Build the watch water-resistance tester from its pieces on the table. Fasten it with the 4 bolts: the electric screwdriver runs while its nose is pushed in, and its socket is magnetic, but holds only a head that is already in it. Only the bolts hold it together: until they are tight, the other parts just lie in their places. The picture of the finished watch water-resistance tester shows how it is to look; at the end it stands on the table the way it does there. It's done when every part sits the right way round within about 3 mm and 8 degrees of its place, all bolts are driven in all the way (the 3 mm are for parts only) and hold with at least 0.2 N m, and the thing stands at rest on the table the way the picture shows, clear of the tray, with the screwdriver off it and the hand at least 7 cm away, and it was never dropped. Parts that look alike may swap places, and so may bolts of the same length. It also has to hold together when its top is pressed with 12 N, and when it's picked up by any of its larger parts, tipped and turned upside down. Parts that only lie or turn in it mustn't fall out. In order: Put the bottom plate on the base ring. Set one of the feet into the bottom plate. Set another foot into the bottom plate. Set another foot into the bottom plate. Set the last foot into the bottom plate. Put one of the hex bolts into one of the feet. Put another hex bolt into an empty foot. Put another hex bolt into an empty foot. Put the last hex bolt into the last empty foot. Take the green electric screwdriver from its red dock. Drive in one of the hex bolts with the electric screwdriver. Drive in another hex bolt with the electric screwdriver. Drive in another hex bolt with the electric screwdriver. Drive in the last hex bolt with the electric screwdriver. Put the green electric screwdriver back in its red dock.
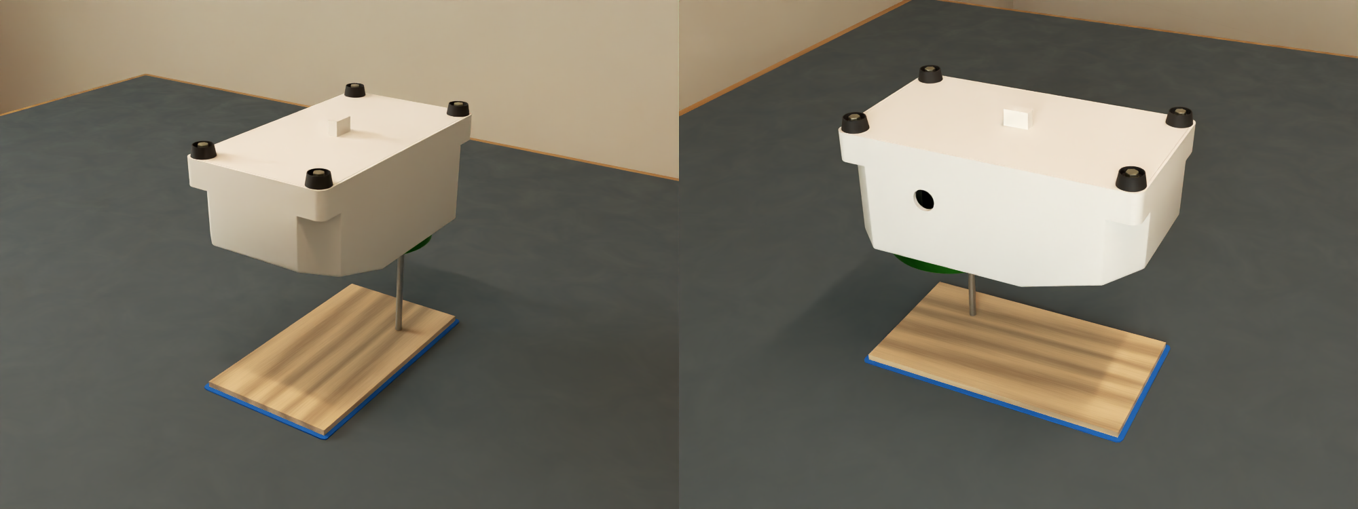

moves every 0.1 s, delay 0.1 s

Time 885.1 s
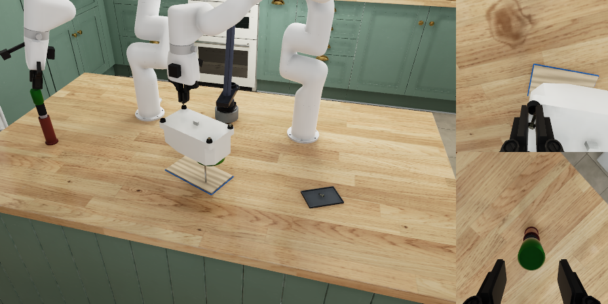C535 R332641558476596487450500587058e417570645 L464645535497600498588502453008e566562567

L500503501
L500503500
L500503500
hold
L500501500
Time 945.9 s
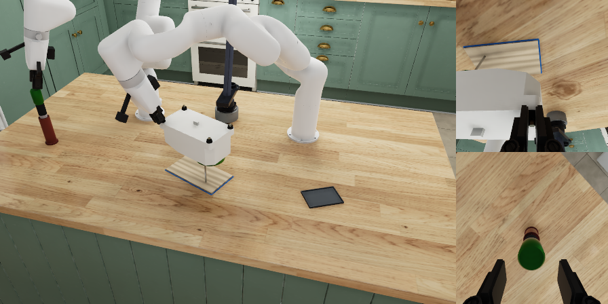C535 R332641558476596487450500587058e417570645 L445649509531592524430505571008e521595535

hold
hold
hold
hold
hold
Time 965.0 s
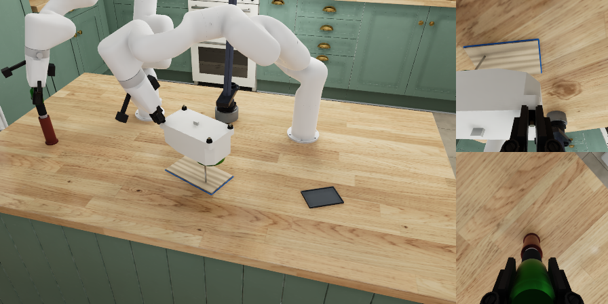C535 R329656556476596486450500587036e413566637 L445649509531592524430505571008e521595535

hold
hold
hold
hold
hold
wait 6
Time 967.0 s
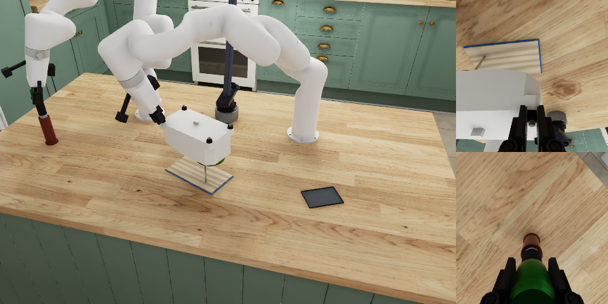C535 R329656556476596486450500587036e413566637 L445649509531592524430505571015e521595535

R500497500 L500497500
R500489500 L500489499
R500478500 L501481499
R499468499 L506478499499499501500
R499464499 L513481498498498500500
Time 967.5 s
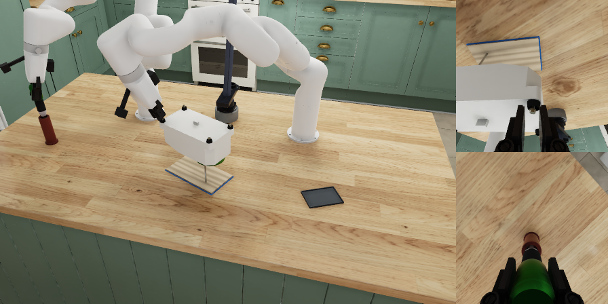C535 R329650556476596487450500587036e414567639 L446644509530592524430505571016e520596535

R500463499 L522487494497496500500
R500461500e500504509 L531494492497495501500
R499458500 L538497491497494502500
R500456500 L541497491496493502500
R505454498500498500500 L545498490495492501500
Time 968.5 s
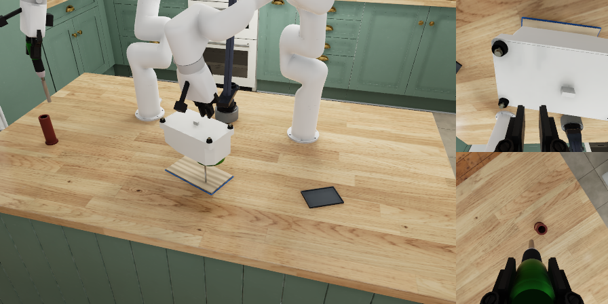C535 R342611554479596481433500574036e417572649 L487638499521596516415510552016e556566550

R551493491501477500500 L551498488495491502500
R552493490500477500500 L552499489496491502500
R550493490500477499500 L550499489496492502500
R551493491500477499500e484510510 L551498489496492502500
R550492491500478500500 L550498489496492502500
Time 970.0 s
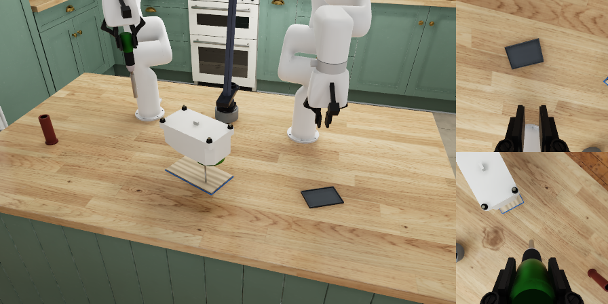C535 R425600539512596475410499455036e397578653 L569636480502600502400502504016e587564583

R551493491500477500500 L521499495498496501500
R549493492500478499500 L509500498
R549493492500478499500e499486470
R546494492500479500500
R540496493500482499500
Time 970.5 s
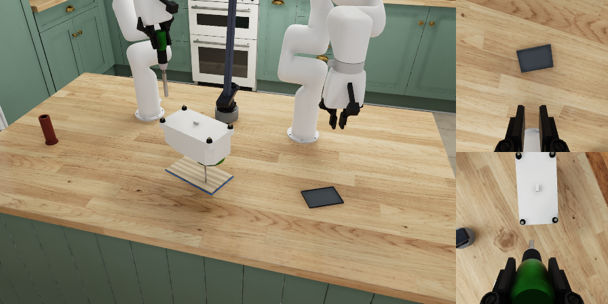C535 R452597534521596482437500423036e395570638 L577636478500600499400500499016e587564584

R527503496500488499500
R513507498499494499500
R504505499
hold
R499499499500500500500
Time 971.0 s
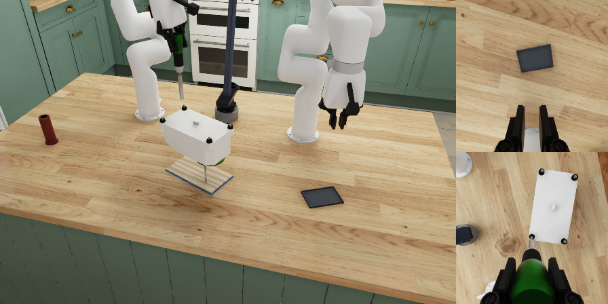C535 R463599532524596485450499413036e397567631 L577636478501600499400501499016e587564584

hold
R499499500
hold
hold
hold
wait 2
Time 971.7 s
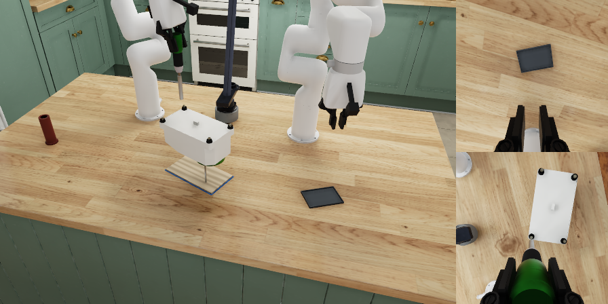C535 R462599532524596485450500413036e397567631 L577636478501600499400501499016e587564584

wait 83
R501501499
R502504499
R502505499
R502504499
R502504499
R502505500
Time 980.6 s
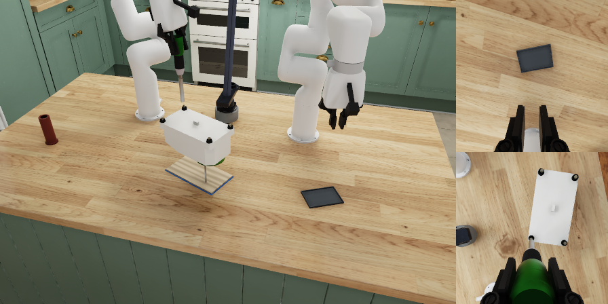C535 R463601532524596485450500413036e397567631 L577636478501600499400501499016e587564584

R502504499
R502503499
R501503500
R500503500
hold
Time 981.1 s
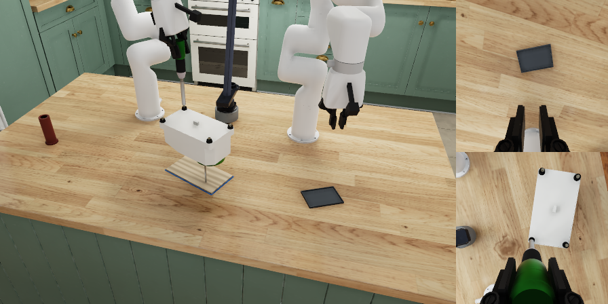C535 R464604531524596486450500413036e397567631 L577636478501600499400501499016e587564584

R499500500
R500500500
R500501500
hold
R500499500
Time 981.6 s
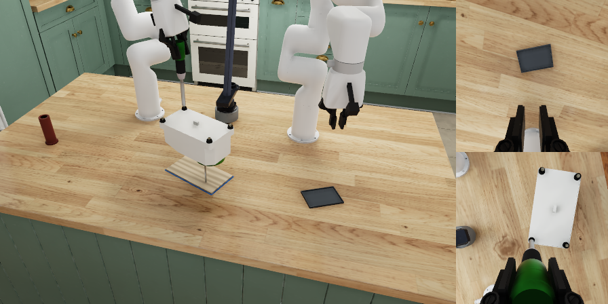C535 R464604531524596486450500413036e397567631 L577636478501600499400501499016e587564584

hold
hold
hold
hold
hold
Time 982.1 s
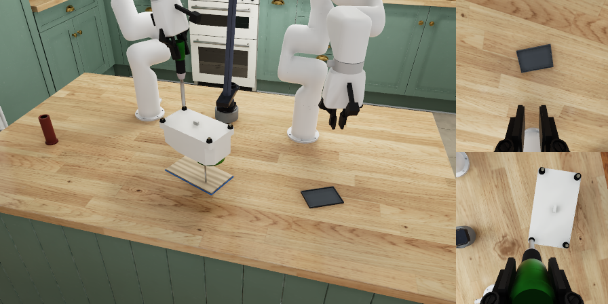C535 R464604531524596486450500413036e397567631 L577636478501600499400501499016e587564584

hold
hold
hold
hold
hold
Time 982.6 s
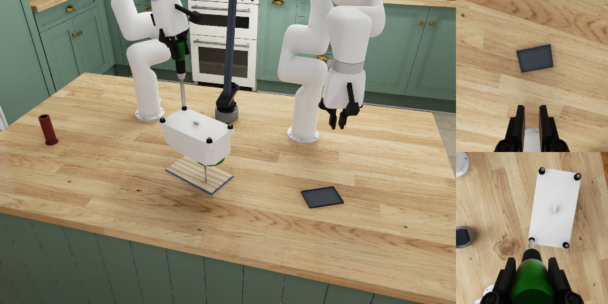C535 R464604531524596485450500413036e397567631 L577636478501600499400501499016e587564584

hold
hold
hold
hold
hold
hold
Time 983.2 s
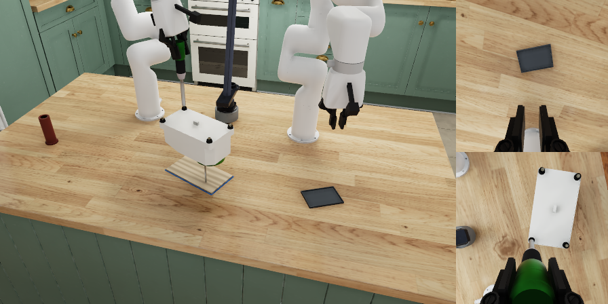C535 R464604531524596485450500413036e397567631 L577636478501600499400501499016e587564584

hold
hold
hold
hold
hold
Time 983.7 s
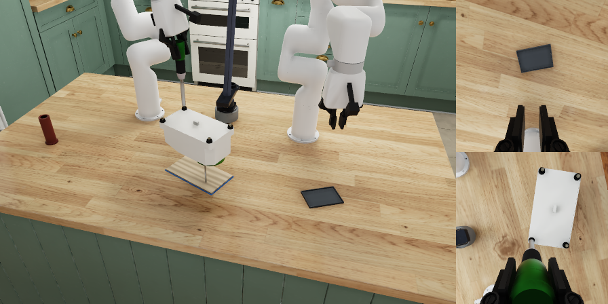C535 R464604531524596485450500413036e397567631 L577636478501600499400501499016e587564584

hold
hold
hold
hold
hold
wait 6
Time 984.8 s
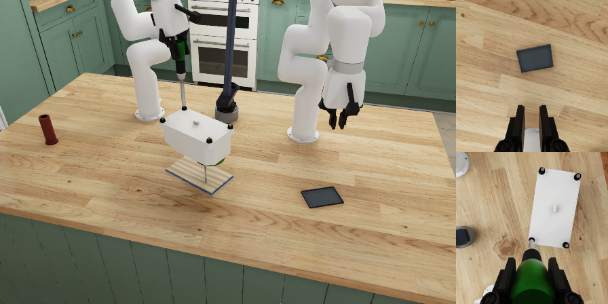C535 R464604531524596485450500413036e397567631 L577636478501600499400501499016e587564584

hold
hold
hold
hold
hold
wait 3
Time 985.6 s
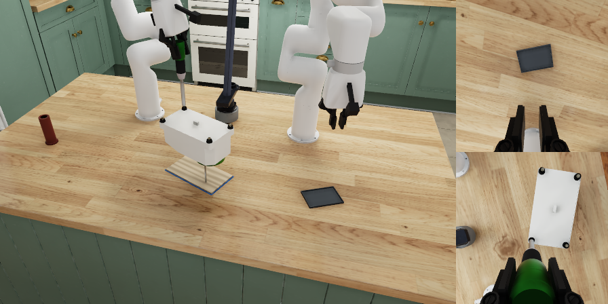C535 R464604531524596485450500413036e397567631 L577636478501600499400501499016e587564584

R500499500500502500500
R500500500500508500500
R499501500500514500500
R499502500500516500500
R499502500500516500500
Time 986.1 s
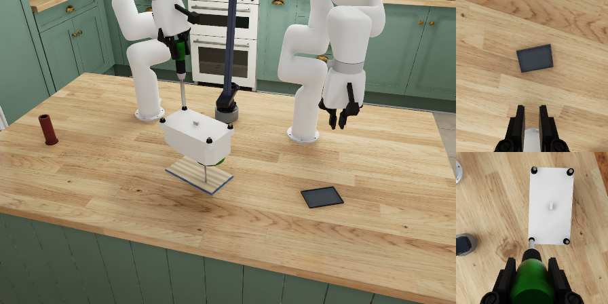C535 R464604531522596482438500422036e398567632 L577636478501600499400501499016e587564584

R500502500500516501500
R499502500500516501500
R499502500500516500500
R499501500500516500500
R500500499500516500500
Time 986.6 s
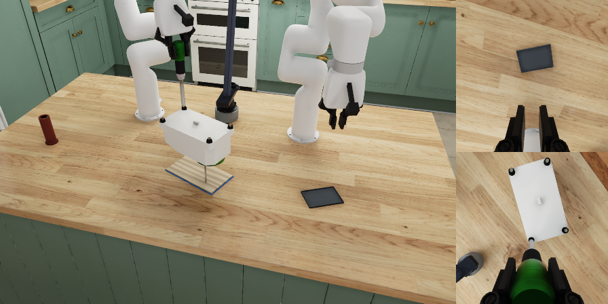C535 R464605531516596477417500444036e401567635 L577636478501600499400501499016e587564584

R499500500500516500500
R499500500500516501500
R499499500500516501500
R499500500500515501500
R499501500500516501500
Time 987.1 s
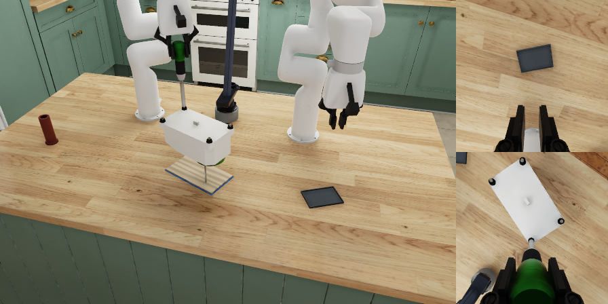C535 R463605531508596473404500472036e404568637 L577636478501600499400501499016e587564584

R500501501500516501500
R499501500501516501500
R499501500501516501500
R499501500501516501500
R499501501500516501500
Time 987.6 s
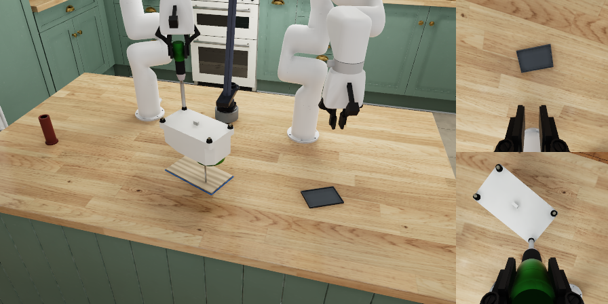C535 R463605531500596472400501502036e409567638 L577636478501600499400501499016e587564584

R500501501500514501500
R500501500501508501500
hold
R500501499
hold
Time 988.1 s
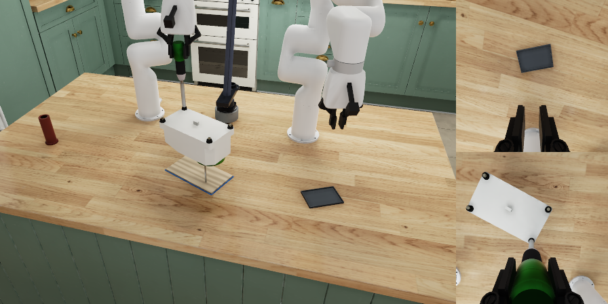C535 R463605531496596472402501518036e411567637 L577636478501600499400501499016e587564584

hold
hold
R500500500
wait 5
Re518503509
hold
R501500500
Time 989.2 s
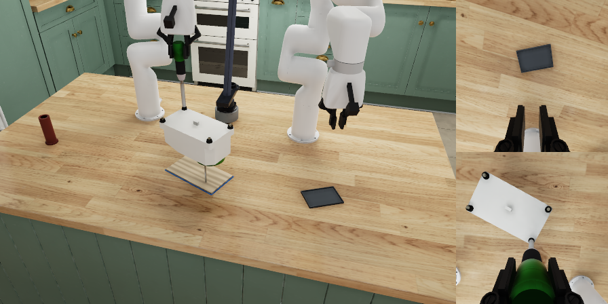C535 R463605531495596473402500518036e415567639 L577636478501600499400501499016e587564584

hold
R500502500
R500503500
R500505500
hold
R500505500
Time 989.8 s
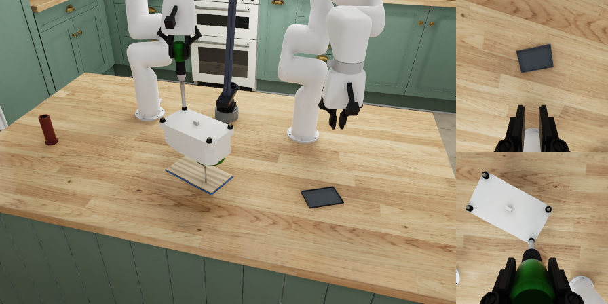C535 R463605531495596473402500518036e416567639 L577636478501600499400501499016e587564584

hold
R500505500
R500505500
R500506500
hold
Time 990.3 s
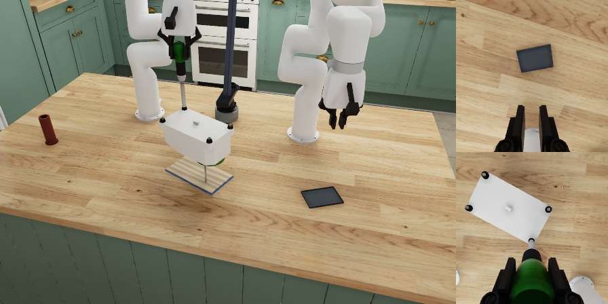C535 R464606531495596473402500518036e416567639 L577636478501600499400501499016e587564584

hold
R499506500
hold
hold
R500506501
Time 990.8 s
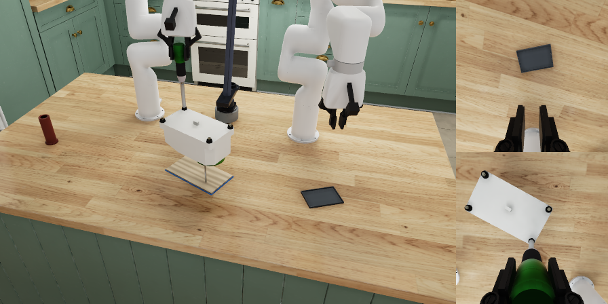C535 R463606530495596473402500517036e416567639 L577636478501600499400501499016e587564584

hold
hold
R500506500
hold
hold
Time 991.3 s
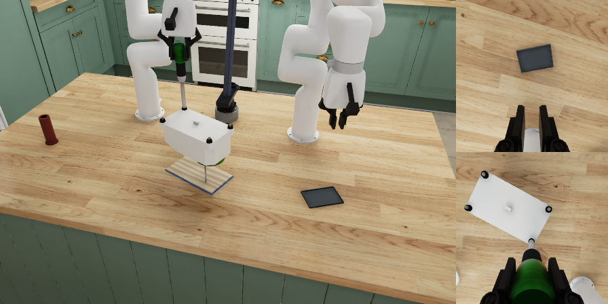C535 R463607531495596473402500518036e416567640 L577636478501600499400501499016e587564584

R499506500
hold
R500506500
R500506500
hold
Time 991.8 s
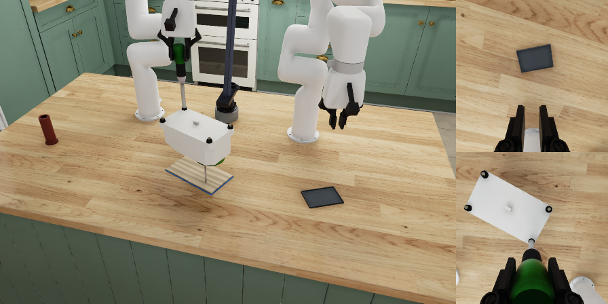C535 R463607531495596473402500518036e416567640 L577636478501600499400501499016e587564584

R499506500
hold
hold
R500506500
hold
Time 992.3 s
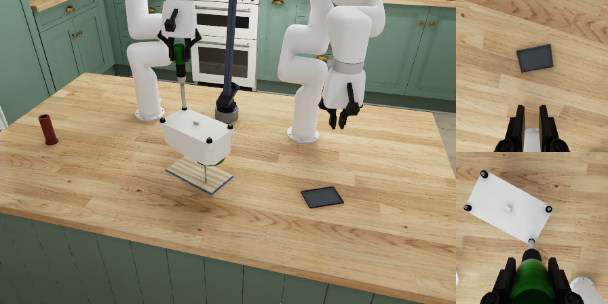C535 R463607531495596473402500517036e416567640 L577636478501600499400501499016e587564584

R500506500
hold
hold
hold
hold
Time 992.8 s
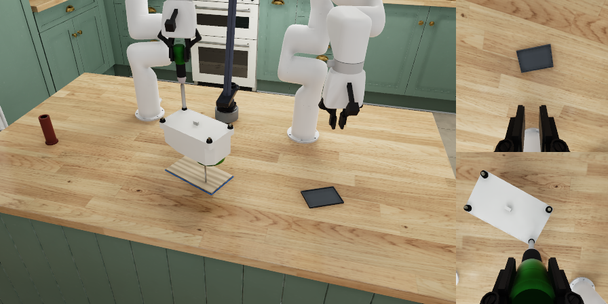C535 R463607530495596472402500517036e416567640 L577636478501600499400501499016e587564584

hold
Re510503506
hold
hold
hold
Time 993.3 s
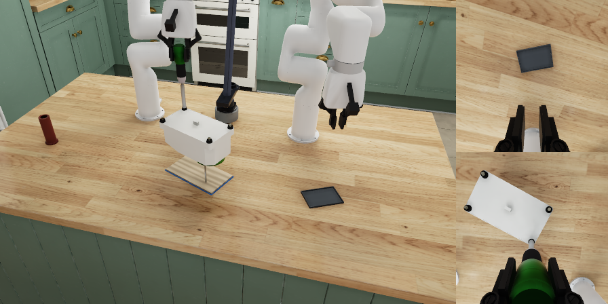C535 R464607531495596472402500517036e419568641 L577636478501600499400501499016e587564584

hold
hold
hold
hold
hold
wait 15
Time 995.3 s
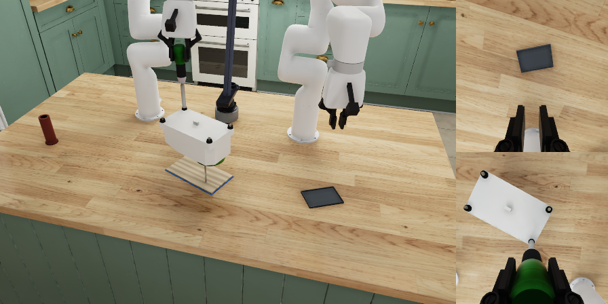C535 R464607531495596472402500517036e419568641 L577636478501600499400501499016e587564584

hold
hold
hold
hold
hold
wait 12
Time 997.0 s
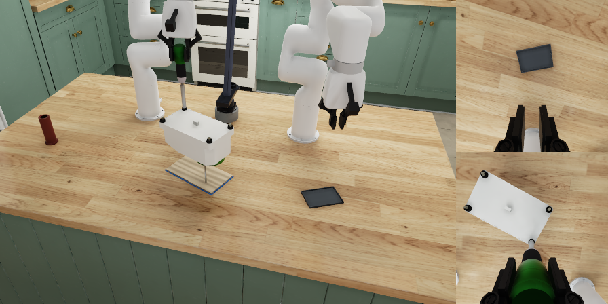C535 R464607531495596472402500517036e419568641 L577636478501600499400501499016e587564584

R499503500
R499497500
R499491500
R499486500
R502477499
R507475496500499500500
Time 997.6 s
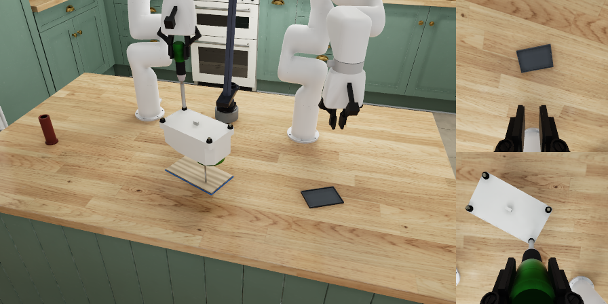C535 R463604531495596473402500517036e419568640 L577636478501600499400501499016e587564584

R518481488500498500500
R531490479500496500500
R539500473500495501500
R543500471499494500500
R544501471499494499500
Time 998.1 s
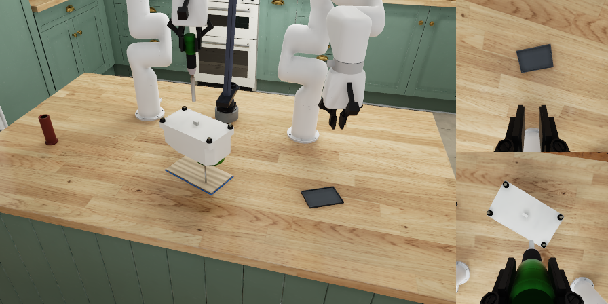C535 R475597522496596473401499512036e421563626 L577636478501600499400501499016e587564584

R541503472500495500500
R541503472500495500500
R538503475499495499500
R530504481499496499500
R519509489499497500500
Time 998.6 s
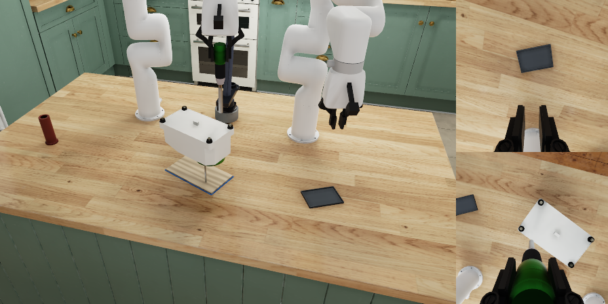C535 R497599507499596473400499503036e425563599 L577636478501600499400501499016e587564584

R507509495
hold
R500500500
hold
R500499500
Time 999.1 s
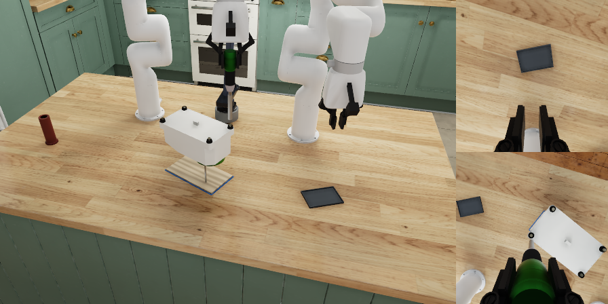C535 R502602504499596472400499500036e427564593 L577636478501600499400501499016e587564584

hold
hold
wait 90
R500500498
R500500496
R500501495
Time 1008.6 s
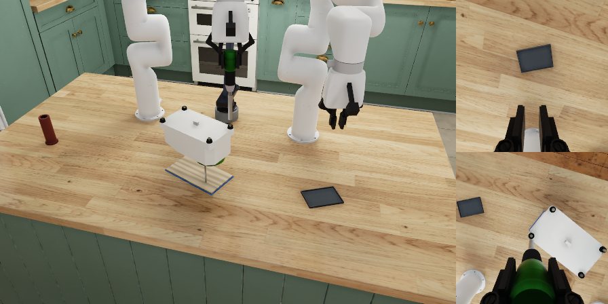C535 R502602503499596472400499500036e427564593 L577636478501600499400501499016e587564584

R500500495
R500500495
R500500495
R500501496
R500502497
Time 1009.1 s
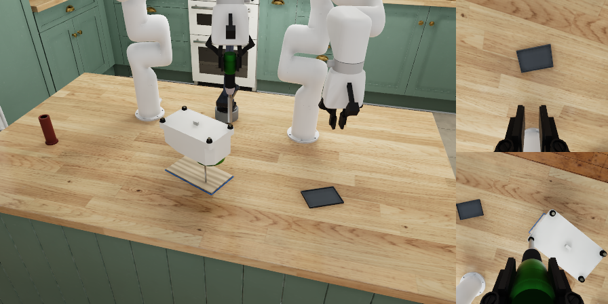C535 R502603501499596472400499500036e427565591 L577636478501600499400501499016e587564584

hold
R500502500
hold
R500501500
R500500500
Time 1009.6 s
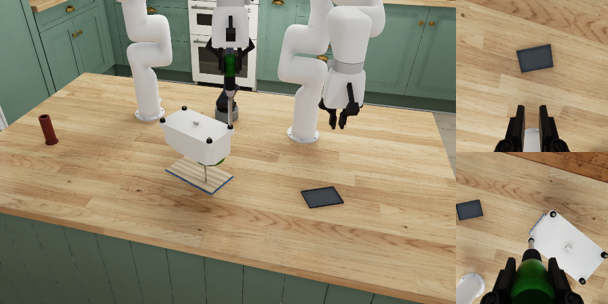C535 R502604500499596472400499500036e427565590 L577636478501600499400501499016e587564584

hold
R500500500
R500501500
hold
R500499500
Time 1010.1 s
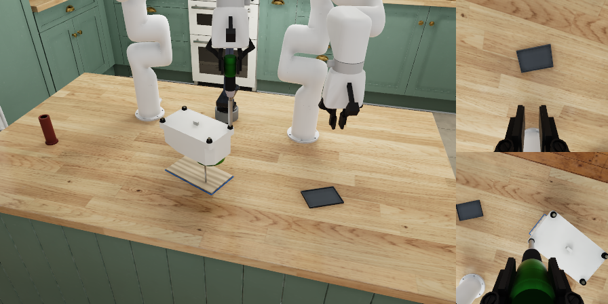C535 R502604500499596471400500500036e427565590 L577636478501600499400501499016e587564584

hold
hold
hold
hold
hold
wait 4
